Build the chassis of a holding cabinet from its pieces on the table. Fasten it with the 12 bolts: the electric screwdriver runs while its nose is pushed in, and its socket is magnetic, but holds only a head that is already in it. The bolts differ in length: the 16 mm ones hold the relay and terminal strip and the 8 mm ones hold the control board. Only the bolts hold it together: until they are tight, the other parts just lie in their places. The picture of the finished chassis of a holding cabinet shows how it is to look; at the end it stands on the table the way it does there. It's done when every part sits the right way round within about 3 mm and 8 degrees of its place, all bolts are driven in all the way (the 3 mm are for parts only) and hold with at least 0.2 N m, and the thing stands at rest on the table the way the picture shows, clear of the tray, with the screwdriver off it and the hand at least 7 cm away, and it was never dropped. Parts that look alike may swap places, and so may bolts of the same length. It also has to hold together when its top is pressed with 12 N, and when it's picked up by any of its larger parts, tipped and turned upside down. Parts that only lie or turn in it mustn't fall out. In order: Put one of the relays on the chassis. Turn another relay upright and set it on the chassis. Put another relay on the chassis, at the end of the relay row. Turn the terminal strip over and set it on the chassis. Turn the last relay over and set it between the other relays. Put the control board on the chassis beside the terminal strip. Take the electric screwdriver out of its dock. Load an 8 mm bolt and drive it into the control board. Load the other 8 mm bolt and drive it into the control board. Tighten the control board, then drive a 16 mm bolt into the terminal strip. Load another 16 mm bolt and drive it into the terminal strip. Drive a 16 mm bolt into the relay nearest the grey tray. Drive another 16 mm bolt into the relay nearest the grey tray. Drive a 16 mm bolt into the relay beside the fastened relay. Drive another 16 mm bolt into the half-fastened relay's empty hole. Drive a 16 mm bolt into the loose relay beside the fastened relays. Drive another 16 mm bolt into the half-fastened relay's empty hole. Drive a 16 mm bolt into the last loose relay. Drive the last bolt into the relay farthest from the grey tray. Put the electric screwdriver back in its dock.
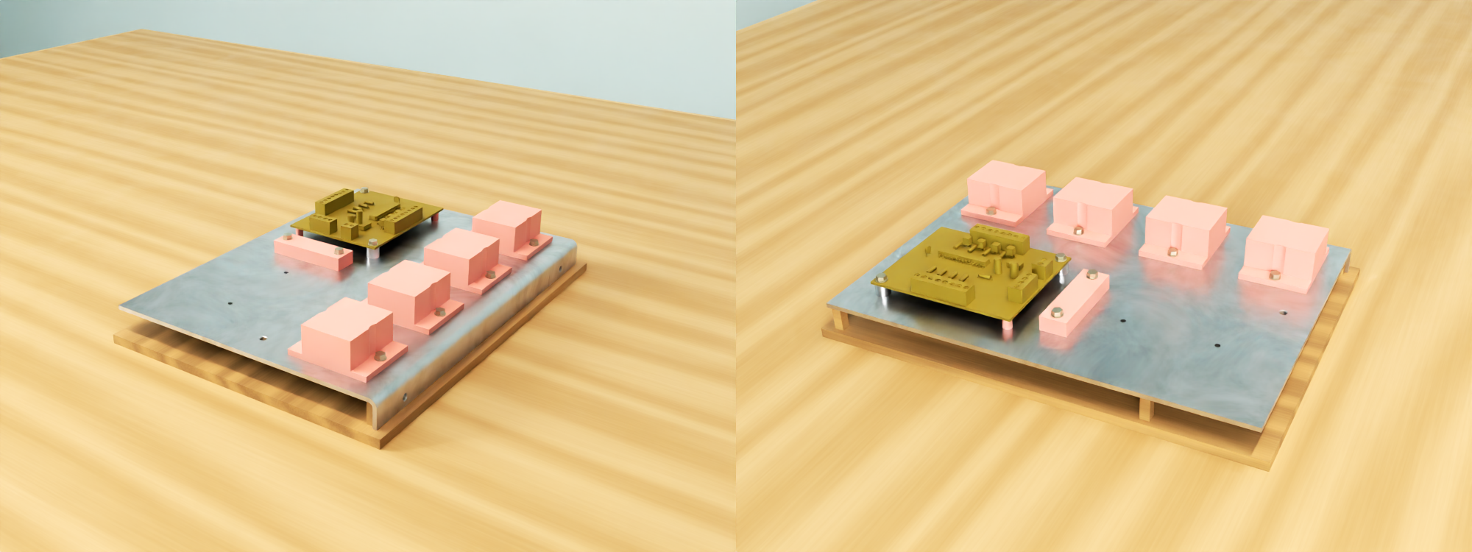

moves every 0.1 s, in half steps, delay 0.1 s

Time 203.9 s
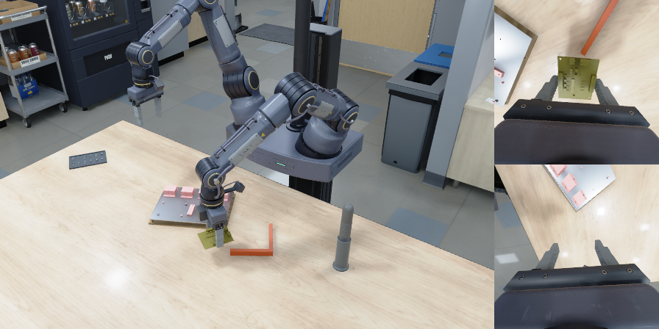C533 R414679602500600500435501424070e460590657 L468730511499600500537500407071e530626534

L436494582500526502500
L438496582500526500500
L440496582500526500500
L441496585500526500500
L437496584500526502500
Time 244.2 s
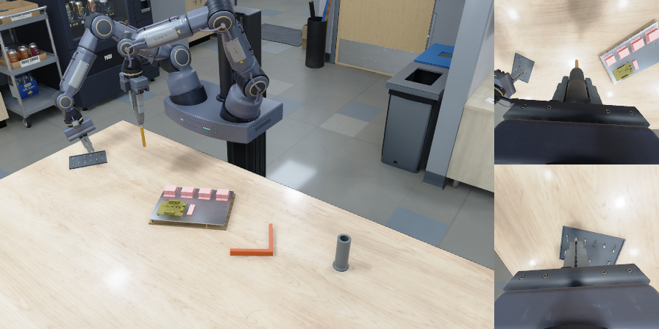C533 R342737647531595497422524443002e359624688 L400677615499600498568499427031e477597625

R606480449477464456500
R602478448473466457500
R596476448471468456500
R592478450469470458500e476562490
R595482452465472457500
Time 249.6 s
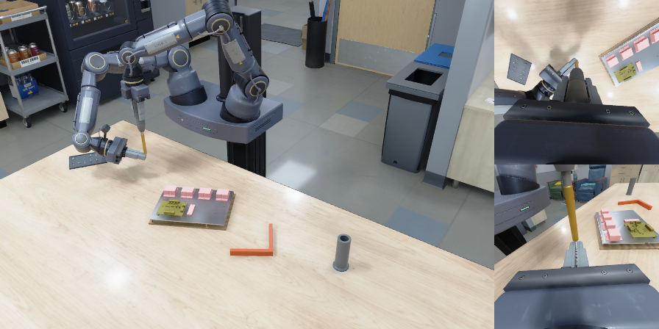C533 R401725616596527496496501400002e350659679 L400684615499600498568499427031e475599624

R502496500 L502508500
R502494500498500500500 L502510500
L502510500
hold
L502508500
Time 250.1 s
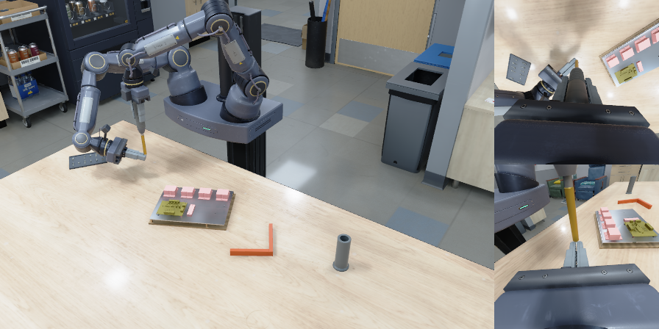C533 R401725616596528496495500400001e350659679 L400685615499600498568499427031e474599623

R504494501500500490500
R508496502499500479500
R508496502498500475500
R508496502498500473500
R508496502500500473500
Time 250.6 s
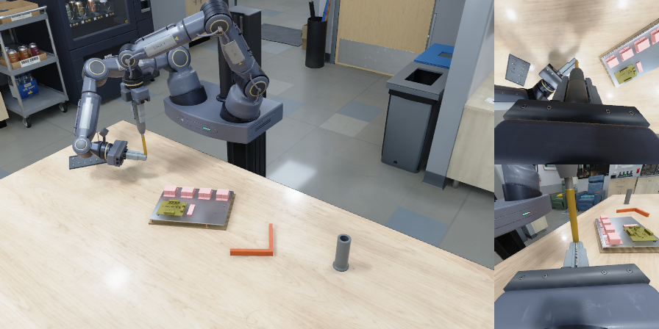C533 R401725616599515495495500400002e349665679 L400686615500600498568499427031e474599623

R506496501500500475500
R504498501499498485500
R504498501499500494500
L502498500
L502492500
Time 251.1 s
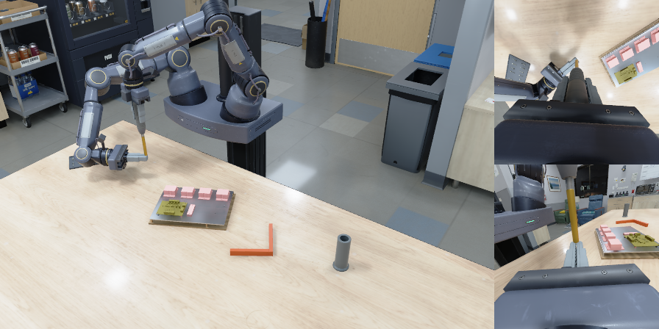C533 R402726616600501495495501400001e350674678 L400686615500600498568499427031e474599623

L502492500
hold
hold
hold
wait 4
R502500500500500500516
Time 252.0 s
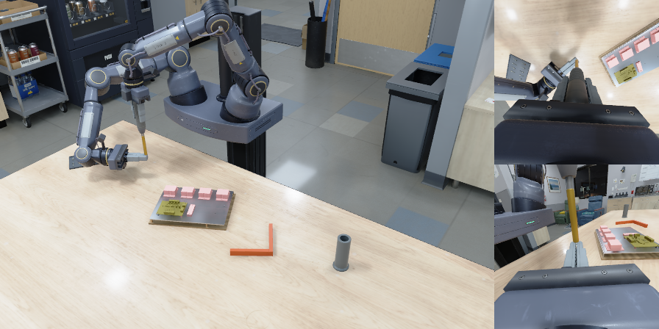C533 R402725616600500495495501400001e349674678 L400685615499600498568499427031e474599623

hold
hold
hold
L501496502
hold
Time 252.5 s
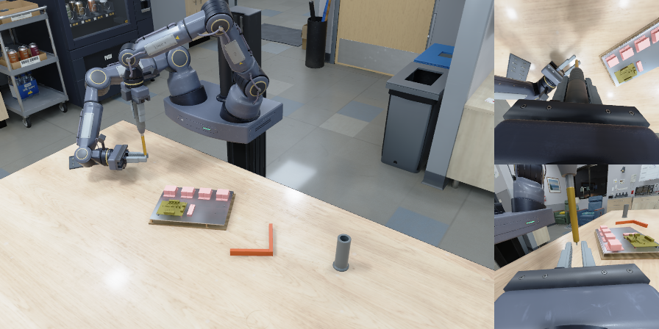C533 R402725616600500495495501400017e350675678 L400685614499600498568499427031e474599623

R501498502
hold
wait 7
R500498502 L502496500
R493500503498498501500 L502492500
R482502506492498506500 L504488501
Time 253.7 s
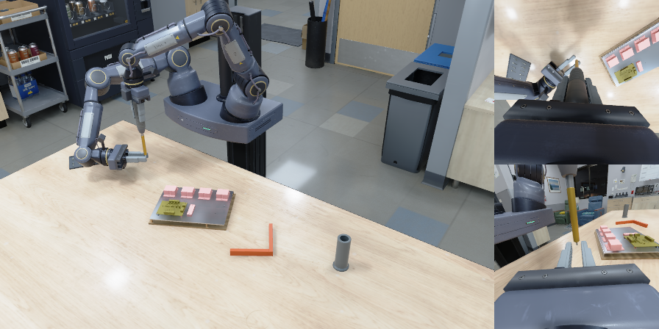C533 R402725616600500495495500400017e349674678 L400685614499600498568499427031e474599624

R469502509487498513503 L507484497
R453502516474496523500 L515484487
R444504522464492531496 L524488475
R434508526454488539500 L538496462
R426512528446482547495 L549504448
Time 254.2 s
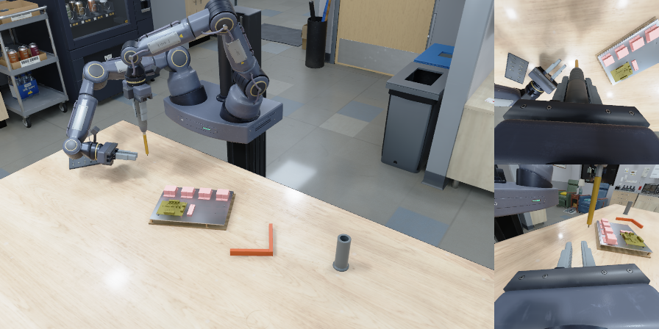C533 R389727620598519498503477403020e348669681 L404682610499600498568499427031e478598623

R421512529441476552500 L559512434
R423510529443472552500 L565518425
R426508528447466551500e492448533 L565518425
R422508527449460552497 L565520423
R417508528453454553507 L565522423
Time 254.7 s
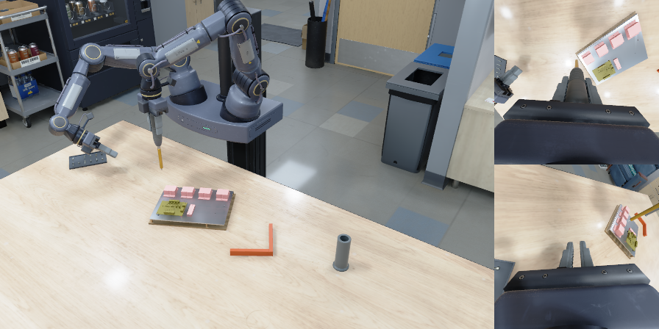C533 R368730628579562500546442433008e345654690 L420687591499600498568499427031e488598619

R415510530456448556500 L567522423
R415510531461444554500 L564520427
R413508531467440554500 L560520430
R417504530476440552500 L551520440
R421502529482440549500 L541520456
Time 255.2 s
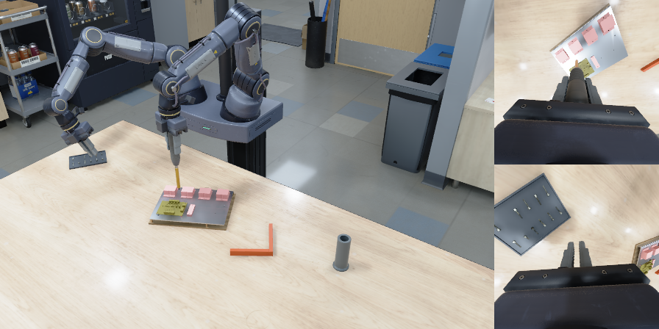C533 R343733635538592502592462491009e345640697 L437694571499600498568499427031e495600613

R430508527486444544500 L529516472
R439516523491452539500 L518510486
R455522516495466530500 L507504497
R469524509495476519500
R483522504498486510500 L501498502
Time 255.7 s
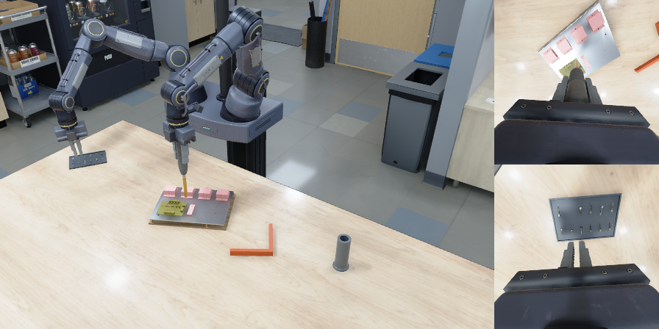C533 R327737640503600501593497536009e347633701 L442697565499600498568499426031e497602611

R496518501
R500510500500500502500
hold
hold
hold
hold
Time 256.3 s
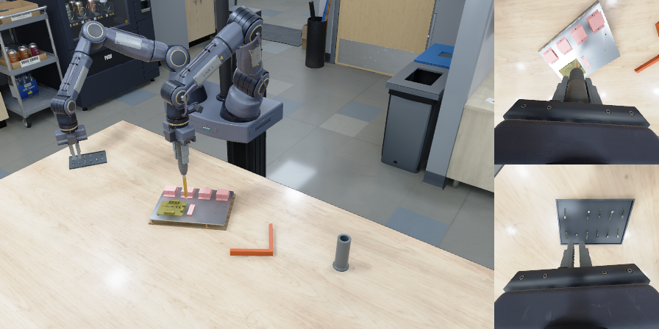C533 R325741640500600501592500539009e347635700 L442697565499600498568499427031e497602611

hold
hold
hold
hold
hold
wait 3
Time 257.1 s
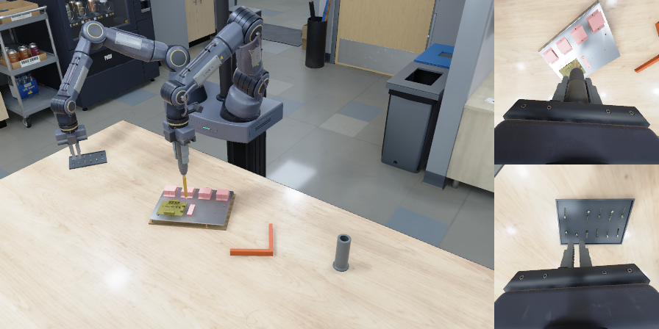C533 R325740640500600501592500539009e347635700 L442697565499600498568499427031e497602611

hold
hold
hold
hold
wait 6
R501500502500500502500 L502500500
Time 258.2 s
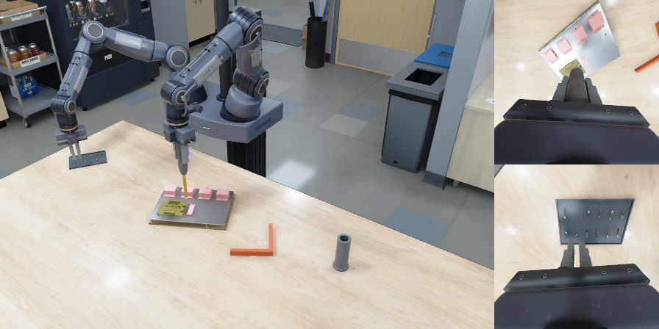C533 R325740640500600501592500539009e347635700 L442697565499600498568499427031e497602611

R501504504498498508500e499502504 L500504500
R500510508495496511500 L498510500
R500518510494496515500 L498518500
R500524510494496515500 L498518500
R503526507 L500516502
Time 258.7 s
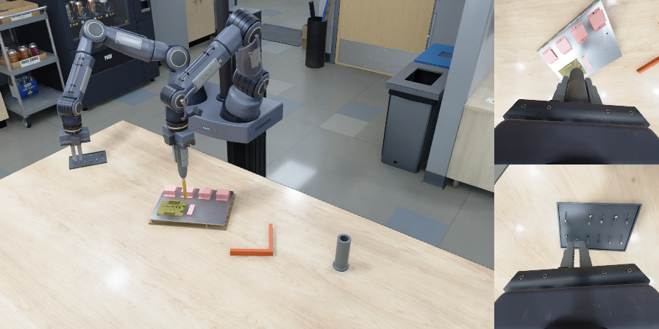C533 R325744642491600497590509542009e347634701 L442701565499600498568499427031e496603609

R503522505 L501510502
R503514505498500501500 L501506502
R501506502 L501508502
hold
hold
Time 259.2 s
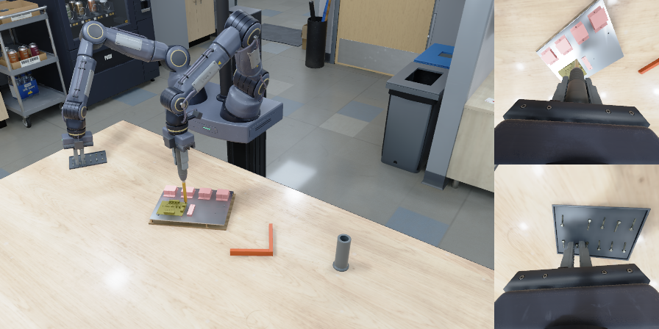C533 R325748643488599495590512542009e347635700 L441703565499600498568499427031e495604608

hold
L501502502
R502498500500500500497
hold
hold
R501498502500500500504
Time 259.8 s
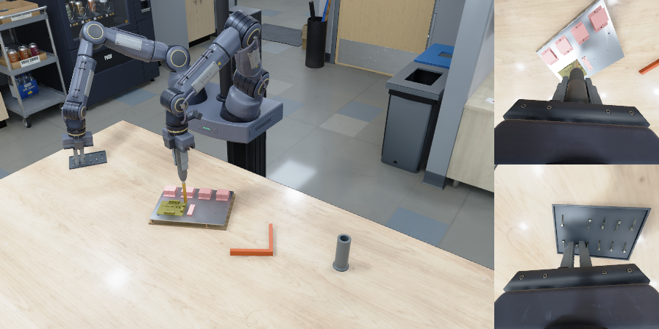C533 R325749643489599495590512542009e347635700 L441704565499600498568499427031e494604608

hold
R500498500500500500505
hold
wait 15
R501496502 L502504500
L502506500
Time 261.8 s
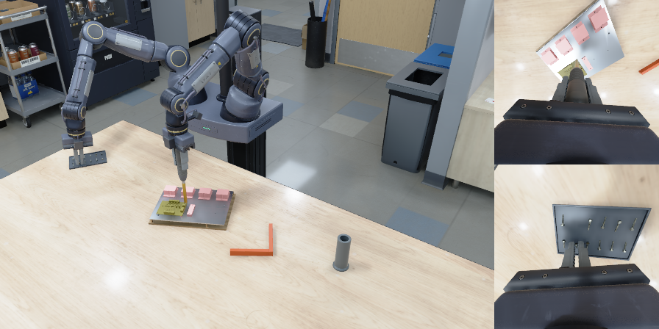C533 R325748643489599495590512542006e347635700 L441704565499600498568499427031e494604608

R501496504 L502508500
R499498504 L502508500
R499500504 L502506500
R501500504
R501500504500500500514
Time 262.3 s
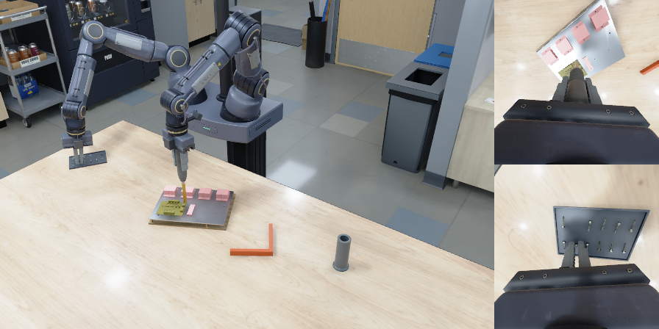C533 R325748644489599495590512542006e347635700 L441704565499600498568500427031e494605608

R500500502500500500504
L506506501
hold
L503504503
hold
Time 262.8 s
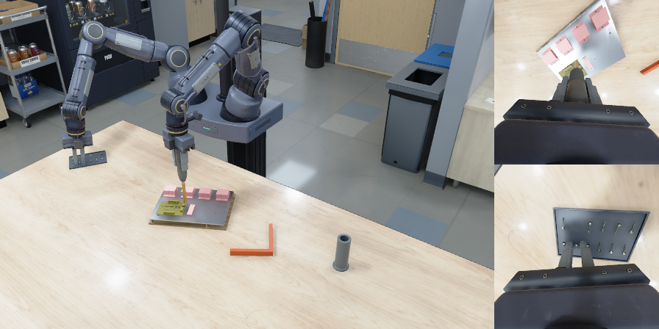C533 R325748644489599495590512542019e347635700 L441704565498600498568500427031e495605608

L502504500
hold
hold
L506502499
R502498500
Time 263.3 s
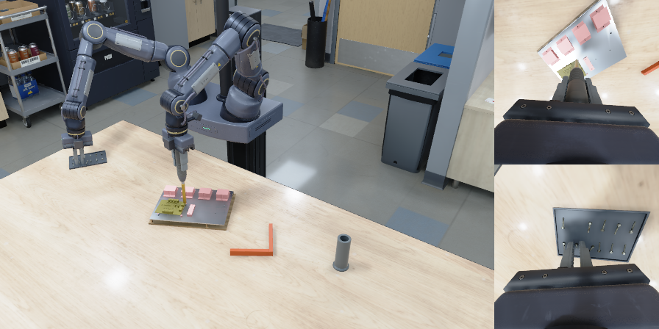C533 R325749644489599496590512542010e347635700 L441704565498600499568500427031e494605608

hold
hold
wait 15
R502500499500504498500 L504502501499496498500
R503500497503508497500 L504502501499492498500
R505498497504514493500 L504500501499492498500
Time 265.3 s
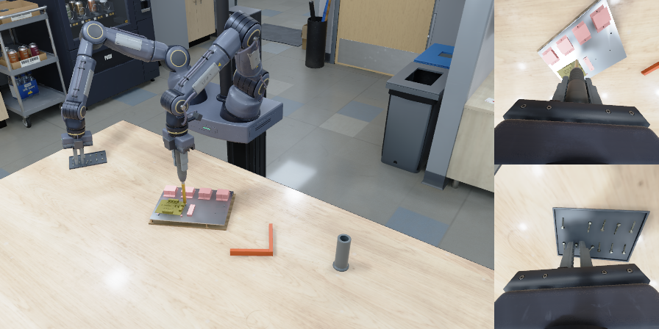C533 R325749644489599496590511541010e347635700 L441705565498600499569500427031e494605608

R505498495502518490500 L504498501
R503498495502520490500 L504494501499498498500
R501500494504520491500 L503492503
R501502496502514492500 L504488501
R502504499501508494500 L504488501
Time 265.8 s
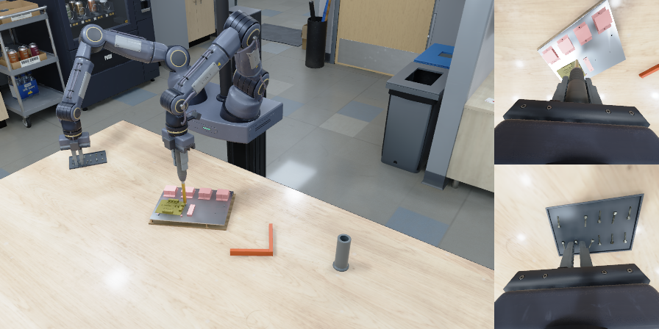C533 R325749642497600500597503526010e346638698 L441704565498600498571500430031e494604608

R502502500500504498500
R502502500
hold
hold
hold
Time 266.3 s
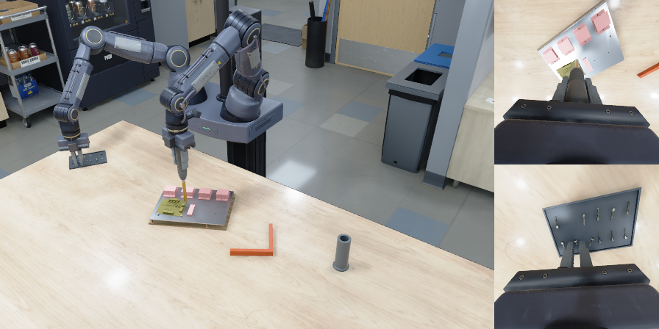C533 R325749642500600501598500522010e346639698 L441703565499600499571500430031e494604609

hold
hold
hold
R504504501500500500490
hold
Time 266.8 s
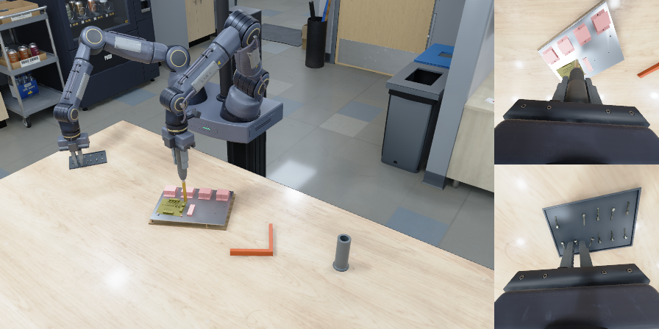C533 R325749642500600501598500522010e346639698 L441703565499600499571500430031e494604609

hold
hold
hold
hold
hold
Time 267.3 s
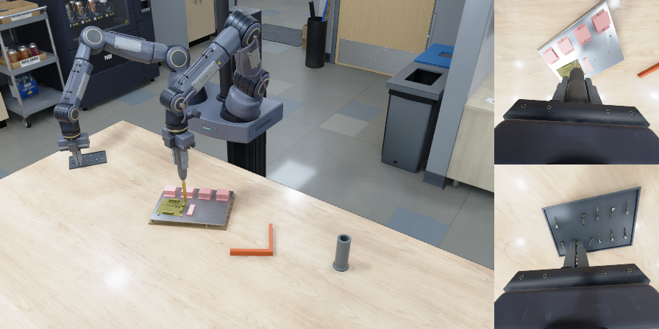C533 R325749642500600501598500522002e346639698 L441703565499600499571500430031e494604609

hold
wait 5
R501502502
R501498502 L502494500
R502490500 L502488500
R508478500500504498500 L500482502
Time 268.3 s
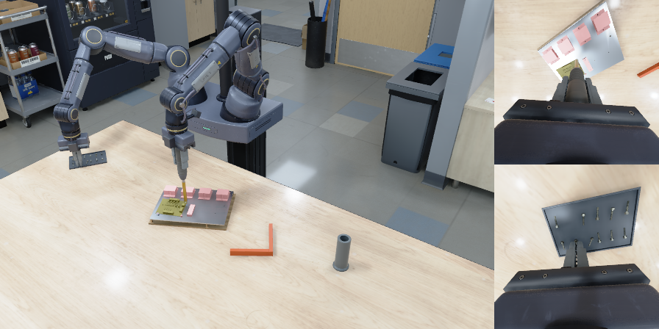C533 R325749642500600501598500522002e346639698 L441703565499600498571499430031e494604609

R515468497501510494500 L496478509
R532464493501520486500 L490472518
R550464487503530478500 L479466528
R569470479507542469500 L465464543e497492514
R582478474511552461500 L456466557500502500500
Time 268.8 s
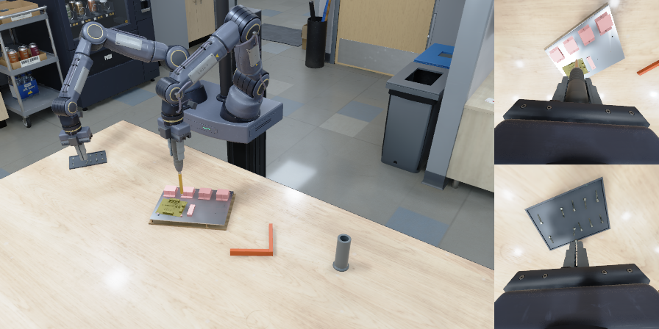C533 R334741639513599502599487503002e347635699 L437695570499600498571499430031e495602612

R590482474514558458500 L447468570
R592482474519560455500 L441470579500502502500
R597482471525560453500 L438470582500502502500
R598480465530560451500 L439472576500502500500
R601478464536556451500e496542472 L441470577500504500500
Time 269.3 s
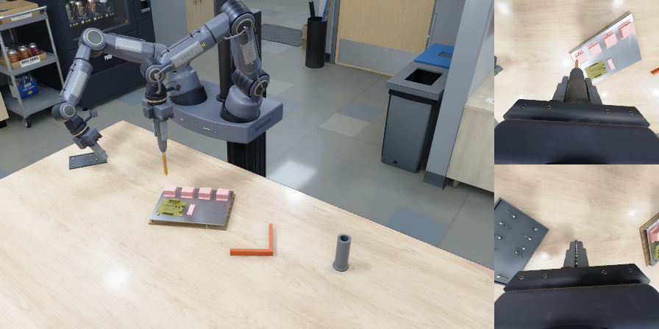C533 R359736632553585501572456446002e347640694 L421688589499600497570499429031e490598618

R594478468540550454500 L447470576
R591480470543544455500 L449468577502502500500
R594480468546542453500 L447468576
R590480467548536454500 L453472563500502500500
R585476470549532456500 L462478549
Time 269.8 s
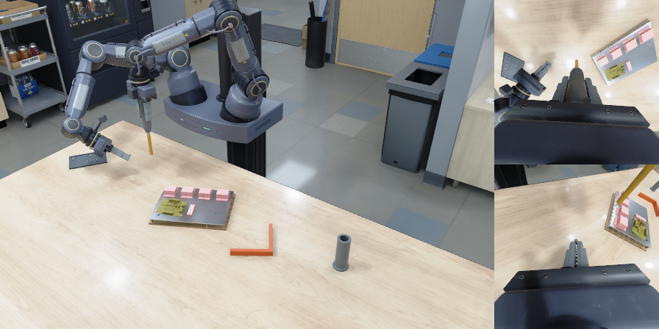C533 R385730623584555499520467408002e347650686 L406680610499600498569499427031e481597623

R574478474544526461500 L474482531
R558482481536518469500 L485488519
R540488487525512479500 L494492509
R526492494515508487500
R513496499508504494500
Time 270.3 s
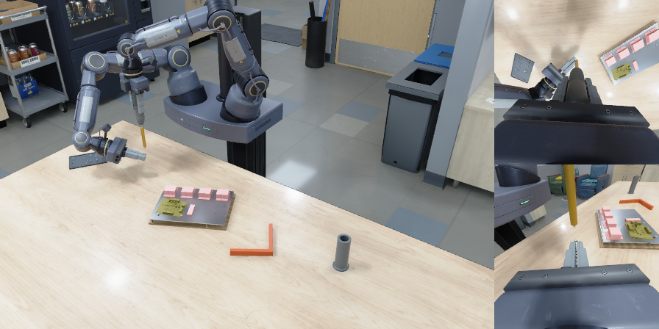C533 R401726617596529496497498400002e349659679 L400677616499600498568499427031e476597626

hold
R502498500
hold
hold
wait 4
L504494499
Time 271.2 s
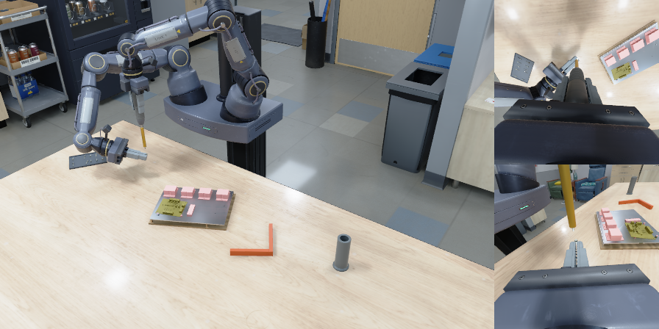C533 R402726617596527496496501400002e349659679 L401677616499600498568499427031e476597625

L508494494
L517498481
L528504469
L540510454
L551516440
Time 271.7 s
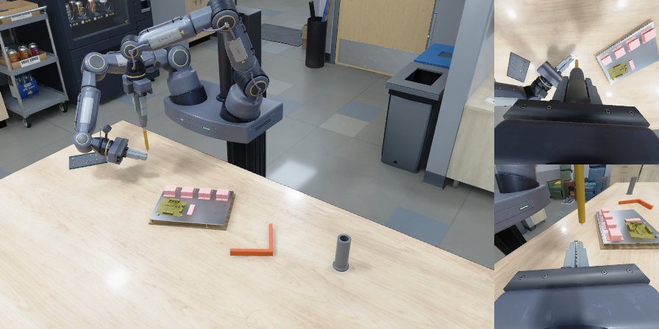C533 R402726617596527496496501400002e349659679 L405678610499600498568499427031e479597624

L562520428
L567524425
L568528419
L562528418
L560528419
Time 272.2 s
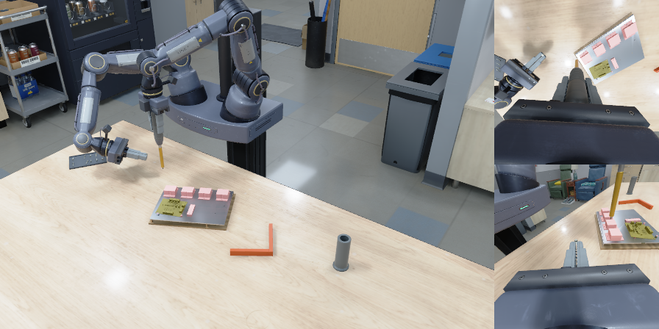C533 R402726617596527496496501400002e349659679 L421685590499600498568499427031e489597620

L560528418
L560530426
L556530435
L546526451
L535522465
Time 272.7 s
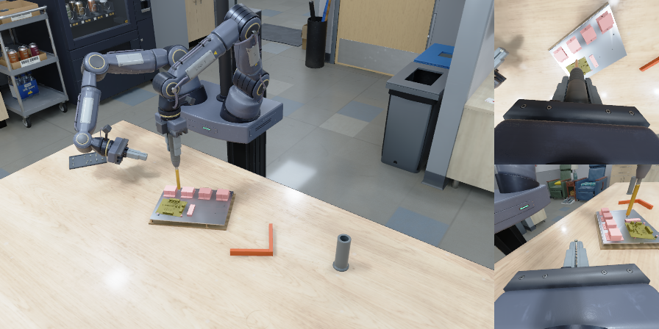C533 R402726617596527496496501400002e349659679 L437694569499600498568499427031e494601613

L523516481e508512483
L512510493
hold
hold
hold
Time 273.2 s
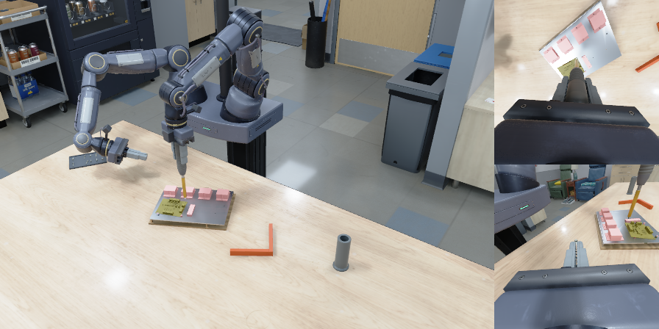C533 R402726617596527496496501400002e349659679 L441698565499600498568499427031e496603610

hold
hold
hold
hold
hold
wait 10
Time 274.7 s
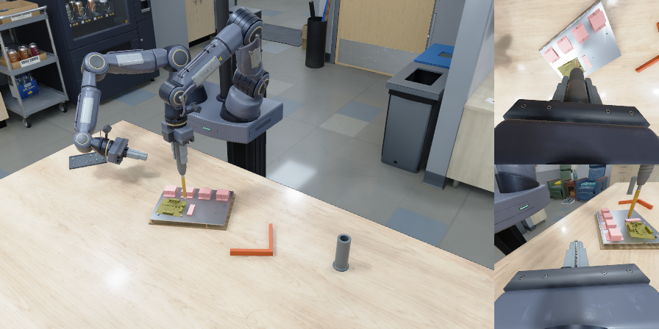C533 R402726617596527496496501400002e349659679 L441698565499600498568499427031e496603610

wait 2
L501496502
L501492502
L501488502
L501484502
L501484502
L501488504
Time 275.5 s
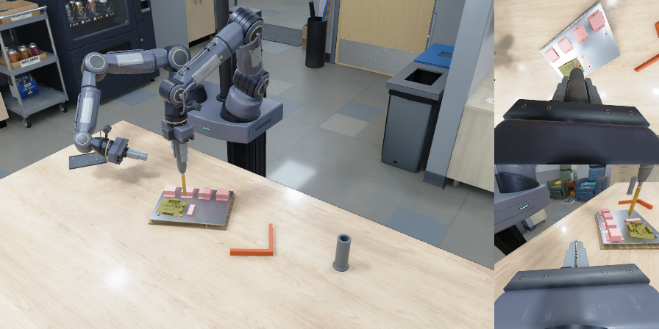C533 R402726617596527496496501400002e349659679 L441695565499600498568499427031e497602611

L501492504
hold
hold
hold
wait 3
R495500503495498503500
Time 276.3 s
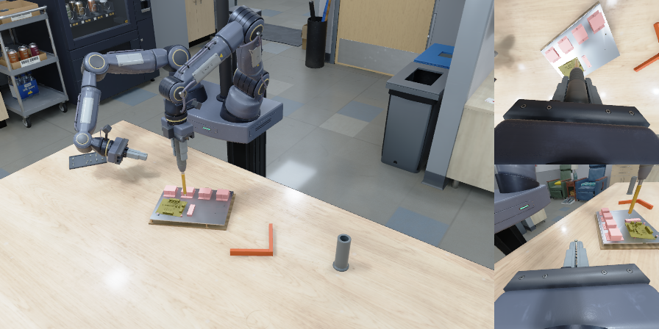C533 R402726617596527496496501400002e349659679 L441695565499600498568499427031e497602611

R486500507488496507500
R471504512480492516500
R457508519470486524500
R441510523460478532500e491474522
R430510527454474539500 Le499502498
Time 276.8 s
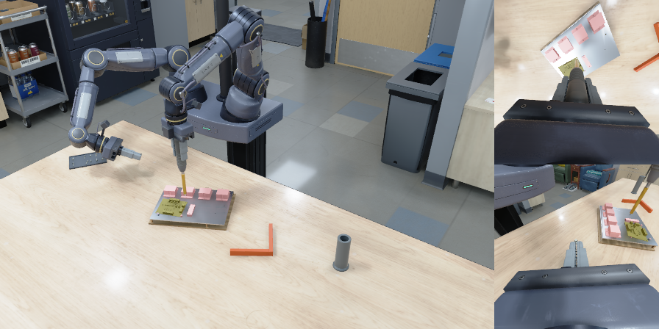C533 R394727619592540498506481402002e348656681 L441695565499600498568499427031e497602611

R419512528449468544500
R413514531448460545500
R413514531452456546500
R417516532457454545500
R418512534461450542500
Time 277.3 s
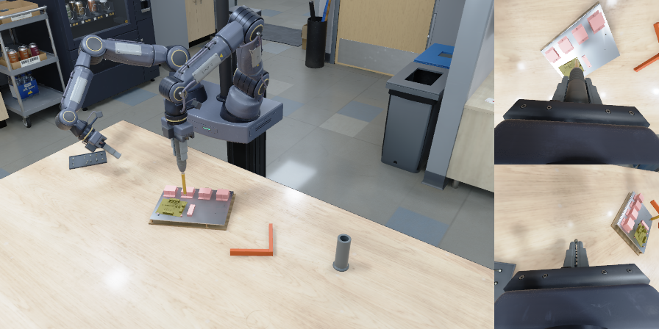C533 R370731627568573500552451430002e346646690 L441695565499600498568499427031e497602611

R418508536466448541500
R416504534470446542500
R413504531474444543500
R411506531480442543500
R413508529484440541500
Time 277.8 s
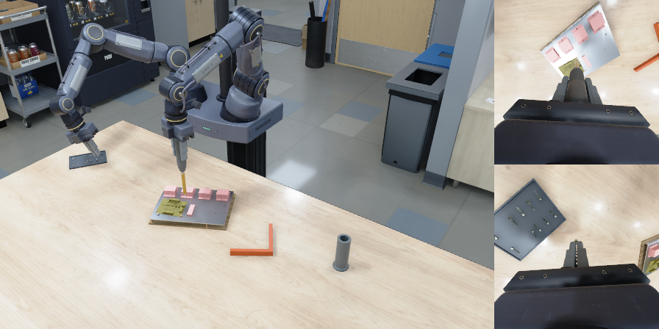C533 R346734635535594501592466482002e347637698 L441695565499600498568499427031e497602611

R418510526487442540500e500488516
R431514525492448535500
R450522519496462528500
R468530515495474519500
R482534508498486510500
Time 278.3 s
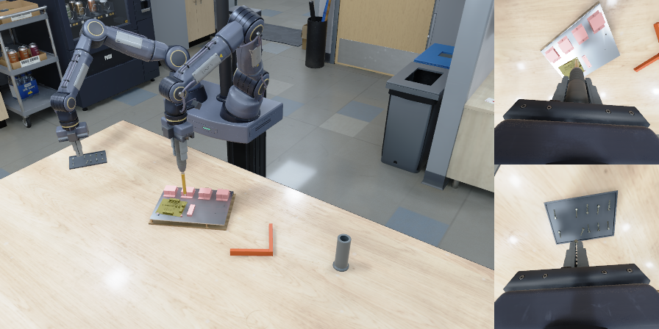C533 R328738641503600501596497529002e347633701 L441695565499600498568499427031e497602611

R493532503499494504500
R498524500
R500514500
R500506502
hold
